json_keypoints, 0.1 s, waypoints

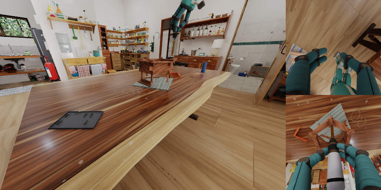R 503 -655 352, 46 -2 -89, 11 99 4, 19, tips 0 -19 145, 12 17 146, -12 18 146. L 419 524 291, 0 0 -100, 55 -83 0, 33, tips 0 26 146, 12 -24 147, -12 -24 146. Base. Head -44 25. Camera 169 -64 236, 65 -63 -42, -70 -72 0
{"right": {"points": [447.8, -653.5, 458.6, 501.0, -675.0, 351.3, 505.1, -635.7, 352.8], "thumb": [0.0, -19.1, 144.7], "index": [11.5, 16.6, 146.1], "middle": [-11.5, 18.3, 145.8]}, "left": {"points": [419.7, 524.0, 411.2, 434.1, 501.5, 291.2, 404.7, 545.8, 291.2], "thumb": [0.0, 26.0, 145.8], "index": [11.5, -24.4, 147.1], "middle": [-11.5, -24.1, 146.3]}, "base": [0.0, 0.0, 0.000], "head": [-0.769, 0.435]}

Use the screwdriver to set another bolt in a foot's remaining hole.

{"right": {"points": [447.7, -653.5, 454.5, 501.7, -667.7, 347.6, 504.4, -643.0, 348.5], "thumb": [0.0, 5.1, 133.8], "index": [11.5, 0.4, 139.9], "middle": [-11.5, -3.9, 136.6]}, "left": {"points": [419.2, 524.5, 410.9, 433.8, 502.0, 291.0, 404.4, 546.1, 290.8], "thumb": [0.0, 25.9, 145.9], "index": [11.5, -24.5, 147.0], "middle": [-11.5, -24.0, 146.3]}, "base": [0.3, 0.1, 0.000], "head": [-0.763, 0.435]}
